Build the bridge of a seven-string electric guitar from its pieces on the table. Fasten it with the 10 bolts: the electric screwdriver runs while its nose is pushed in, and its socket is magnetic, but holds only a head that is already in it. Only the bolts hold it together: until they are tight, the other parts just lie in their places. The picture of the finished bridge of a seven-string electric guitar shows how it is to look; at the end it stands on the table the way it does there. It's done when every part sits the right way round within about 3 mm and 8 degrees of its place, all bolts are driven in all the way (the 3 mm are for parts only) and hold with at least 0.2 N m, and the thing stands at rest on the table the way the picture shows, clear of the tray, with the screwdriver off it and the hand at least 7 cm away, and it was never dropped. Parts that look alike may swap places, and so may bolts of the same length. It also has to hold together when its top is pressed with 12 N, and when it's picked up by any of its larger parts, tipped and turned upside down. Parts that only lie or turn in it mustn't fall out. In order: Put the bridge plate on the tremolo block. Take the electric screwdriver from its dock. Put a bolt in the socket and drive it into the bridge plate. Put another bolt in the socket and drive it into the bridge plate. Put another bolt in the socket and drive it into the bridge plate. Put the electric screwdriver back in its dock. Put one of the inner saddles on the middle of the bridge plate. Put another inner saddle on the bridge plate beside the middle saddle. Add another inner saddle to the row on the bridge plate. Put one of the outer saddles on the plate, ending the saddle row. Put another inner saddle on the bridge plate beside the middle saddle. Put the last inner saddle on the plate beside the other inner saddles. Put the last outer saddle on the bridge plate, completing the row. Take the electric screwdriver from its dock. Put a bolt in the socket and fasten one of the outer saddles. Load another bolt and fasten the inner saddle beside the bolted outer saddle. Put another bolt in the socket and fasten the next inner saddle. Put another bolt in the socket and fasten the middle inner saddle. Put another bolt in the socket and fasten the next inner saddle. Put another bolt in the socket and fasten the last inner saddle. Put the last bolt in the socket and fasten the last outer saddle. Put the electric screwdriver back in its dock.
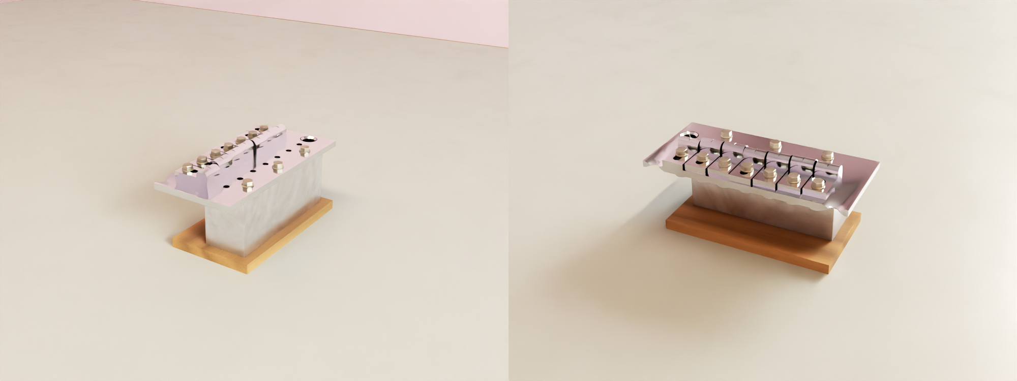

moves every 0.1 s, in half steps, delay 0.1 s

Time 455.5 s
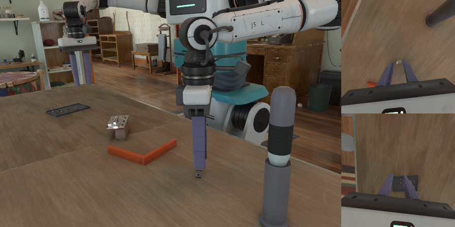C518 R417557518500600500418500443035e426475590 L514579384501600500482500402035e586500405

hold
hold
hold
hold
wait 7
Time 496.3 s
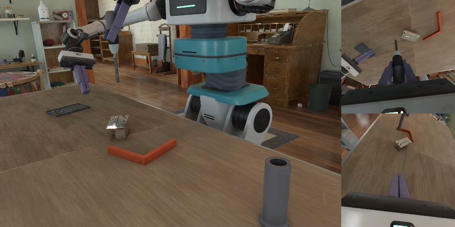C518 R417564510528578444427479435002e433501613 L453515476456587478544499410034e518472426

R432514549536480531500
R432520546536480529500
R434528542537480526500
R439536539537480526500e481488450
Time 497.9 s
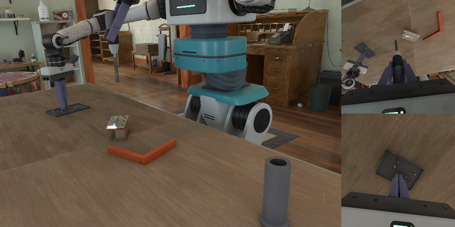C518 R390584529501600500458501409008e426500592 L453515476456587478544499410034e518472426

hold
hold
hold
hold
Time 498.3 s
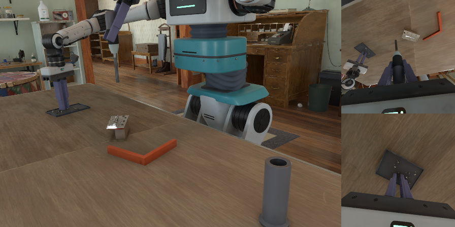C518 R390584529501600500458500409013e426500592 L453515476456587478544499410034e518472426

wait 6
R500498500
R500496500
R500492500
R500488500
R500486500
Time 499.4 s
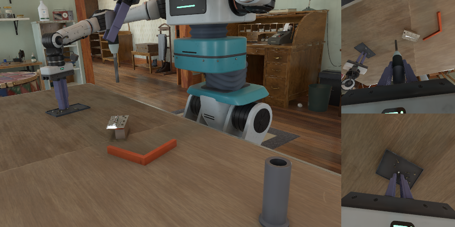C518 R390583529501600500458500409013e426500592 L453515476456587478544499410034e518472426

R501490502
hold
hold
hold
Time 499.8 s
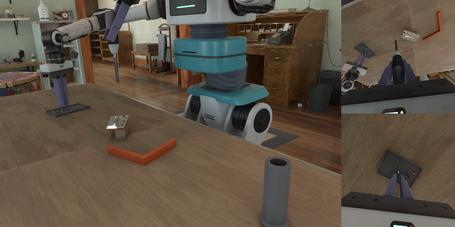C518 R390581529501600500458500409013e426499592 L453515476456587478544499410034e518472426

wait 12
R500500500500500500496
R501500502
R501502502
R500506500500502500505
R502510499
R503512501
R501512502
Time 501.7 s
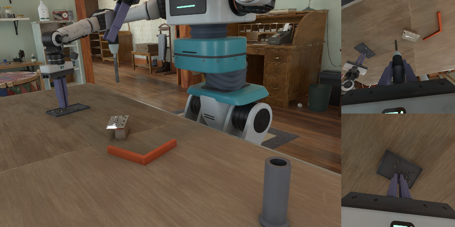C518 R390582529501600500457500410008e426499592 L453515476456587478544499410034e518472426

R500510500
R500508500499500503500
hold
R500502500500500500500
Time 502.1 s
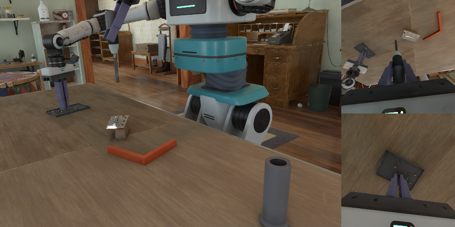C518 R390584529500600500457500410008e426500592 L453515476456587478544499410034e518472426

R500502500499500498492
R500502500500500500500
hold
hold
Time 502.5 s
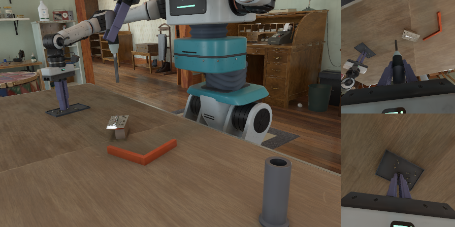C518 R390584529500600500457500410008e426500592 L453515476456587478544499410034e518472426

hold
R500502500
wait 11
R500500500
R501496502 L500500500
R504488499497502499500 L500502500
R508476494492504496500 L502504499
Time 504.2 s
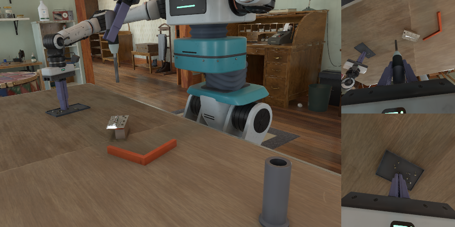C518 R391584529500600500457500410002e426500593 L453516476456587478544499410034e518472426

R517464489487506492500 L502506499
R527452479481510489500 L500506500
R534446472474516484500 L500506500
R545444463468518478500 L500506500
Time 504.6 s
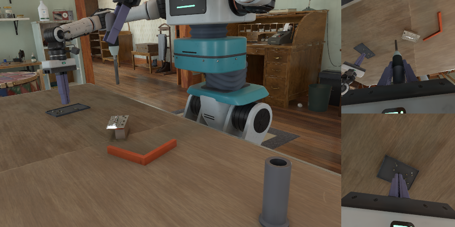C518 R395575526506599488451492413002e427498600 L453517475456587478544499410034e518473426

R556450455464520476500 L500506500
R564462452462520473500
R570474450461520471500
R578482445463520470500
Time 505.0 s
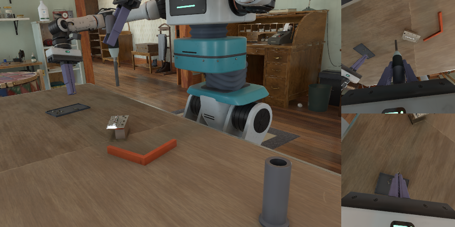C518 R406566517518592464438482424002e430498607 L453518475456587478544499410034e518474425

R583488441463518467500e516516530
R582492439465516466500
R581494441465516466500
R583496441464514464500
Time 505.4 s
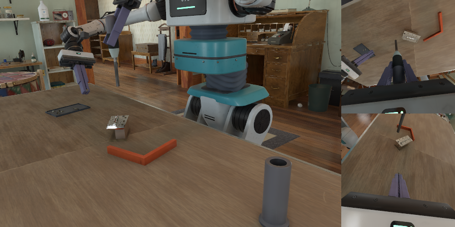C518 R426563503532569435422481441002e434504614 L453518475456587478544499410034e518474425

R584496443465514463500
R583496441467512462500
R577496443468508464500
R568496447471506469500
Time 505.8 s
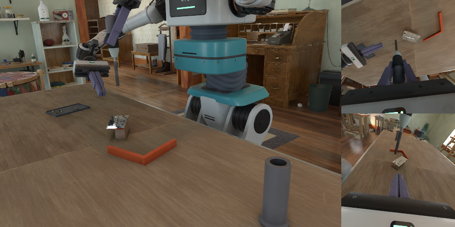C518 R442562492540544419413489452002e437512615 L453518475456587478544499410034e518474425

R558496451478506474500
R547496459484504480500
R532494469488502486500
R517496482
